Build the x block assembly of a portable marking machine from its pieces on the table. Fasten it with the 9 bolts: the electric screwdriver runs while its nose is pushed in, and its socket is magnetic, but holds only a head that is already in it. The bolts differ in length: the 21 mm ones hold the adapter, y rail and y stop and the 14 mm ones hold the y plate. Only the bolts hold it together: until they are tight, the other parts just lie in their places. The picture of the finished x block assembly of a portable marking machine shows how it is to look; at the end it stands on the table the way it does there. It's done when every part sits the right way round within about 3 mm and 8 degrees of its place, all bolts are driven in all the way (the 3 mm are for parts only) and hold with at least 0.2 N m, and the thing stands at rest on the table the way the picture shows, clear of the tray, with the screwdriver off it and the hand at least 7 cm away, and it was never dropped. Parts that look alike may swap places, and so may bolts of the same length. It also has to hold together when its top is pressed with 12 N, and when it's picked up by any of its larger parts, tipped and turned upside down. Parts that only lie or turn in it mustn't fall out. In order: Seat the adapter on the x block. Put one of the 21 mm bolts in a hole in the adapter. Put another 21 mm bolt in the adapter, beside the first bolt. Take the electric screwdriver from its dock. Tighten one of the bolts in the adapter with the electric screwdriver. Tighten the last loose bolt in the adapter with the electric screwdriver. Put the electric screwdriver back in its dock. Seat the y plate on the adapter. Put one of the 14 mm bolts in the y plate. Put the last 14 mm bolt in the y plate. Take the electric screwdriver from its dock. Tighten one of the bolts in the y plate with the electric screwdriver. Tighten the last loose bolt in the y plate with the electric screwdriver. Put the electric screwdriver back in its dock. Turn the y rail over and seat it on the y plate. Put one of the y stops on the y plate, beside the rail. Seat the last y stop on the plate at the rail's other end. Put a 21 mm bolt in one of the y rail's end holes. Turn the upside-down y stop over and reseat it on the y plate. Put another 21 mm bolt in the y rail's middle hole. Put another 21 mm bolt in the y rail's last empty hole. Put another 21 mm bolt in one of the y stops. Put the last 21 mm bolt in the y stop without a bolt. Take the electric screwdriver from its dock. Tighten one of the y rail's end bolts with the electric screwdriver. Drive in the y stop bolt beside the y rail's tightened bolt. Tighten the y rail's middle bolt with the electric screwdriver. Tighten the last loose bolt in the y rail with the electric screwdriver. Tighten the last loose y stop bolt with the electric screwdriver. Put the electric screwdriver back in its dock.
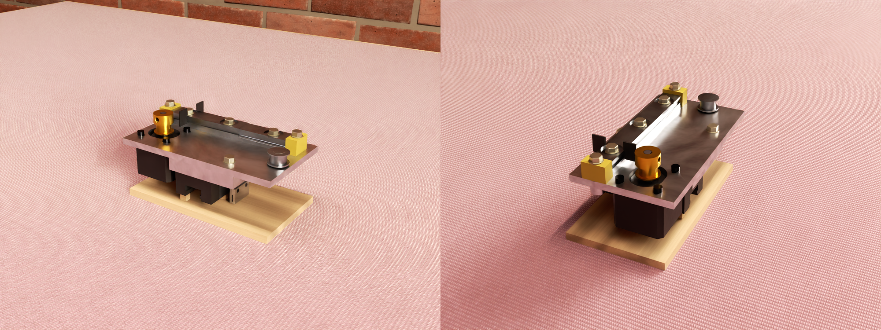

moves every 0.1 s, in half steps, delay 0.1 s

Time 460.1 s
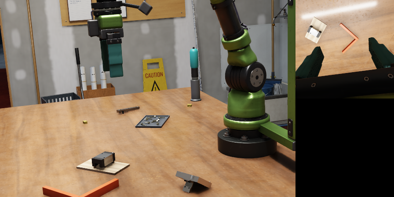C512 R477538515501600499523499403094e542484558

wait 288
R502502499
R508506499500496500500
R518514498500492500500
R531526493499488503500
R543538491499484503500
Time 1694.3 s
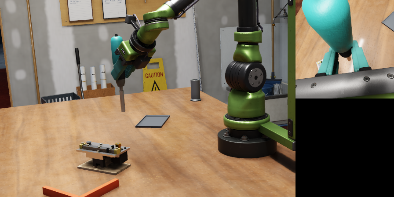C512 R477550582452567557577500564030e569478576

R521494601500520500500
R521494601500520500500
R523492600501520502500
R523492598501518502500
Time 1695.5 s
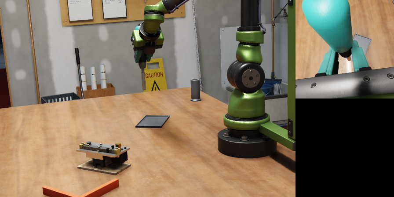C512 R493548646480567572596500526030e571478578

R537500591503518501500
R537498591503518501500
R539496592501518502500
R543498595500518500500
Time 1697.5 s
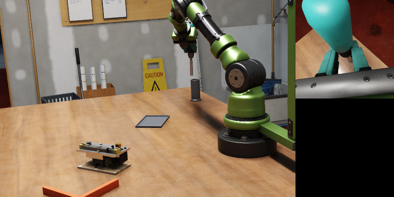C512 R545555738528565571593501462030e531504621

R507532512
R499534503e481524507
R497542499500502500500
R497546499
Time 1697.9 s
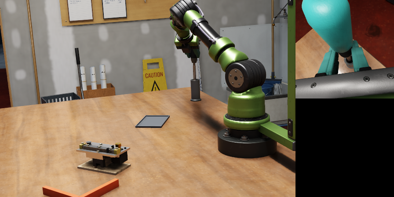C512 R547562742529565570592501461030e529510624

R497554499
R498556501
R497554499
R499544498
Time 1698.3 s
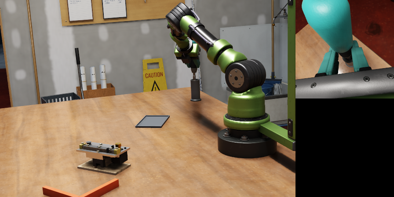C512 R547573742530565570592501460030e526515626

R500532500
R502522499
R502512499
R500506500
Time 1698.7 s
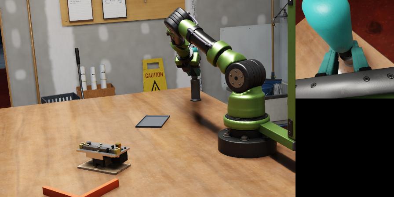C512 R547581742530565570592501460030e524518628

hold
hold
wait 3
R498502501500498500520
hold
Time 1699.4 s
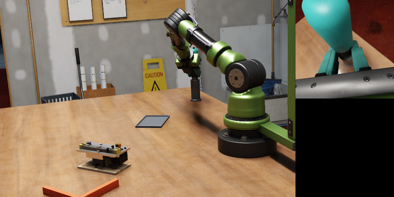C512 R547581742530564570591501460030e524519628

hold
hold
hold
hold
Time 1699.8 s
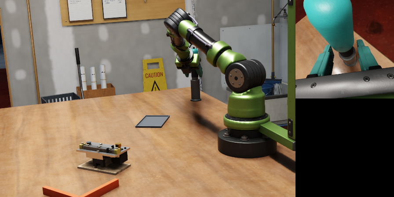C512 R547582742530564570592501460050e524519628

hold
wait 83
R499500496
R496498489
R490496478
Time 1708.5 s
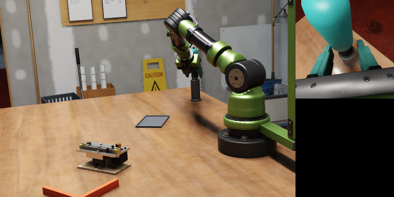C512 R547582741530564570592501460050e524518628

R485494465
R481492454
R480492450
R482492456
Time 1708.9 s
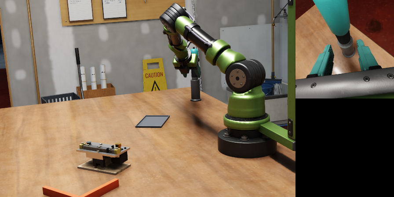C512 R543580733530564571592501461050e521514622

R485492465
R490494478
hold
hold
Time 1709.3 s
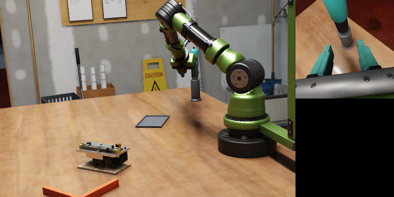C512 R541579727530564571592501460050e518511615

hold
hold
hold
hold
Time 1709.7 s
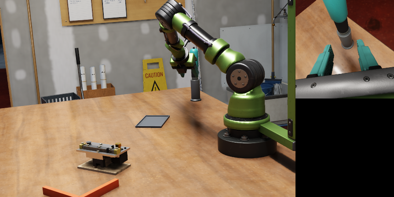C512 R541579727530564570592501460050e518511615

hold
hold
hold
hold
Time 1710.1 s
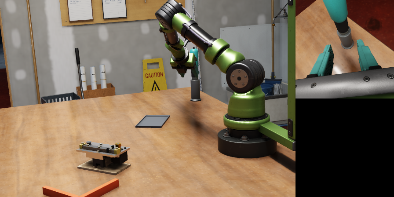C512 R541579727530564570592501460050e518511615

done
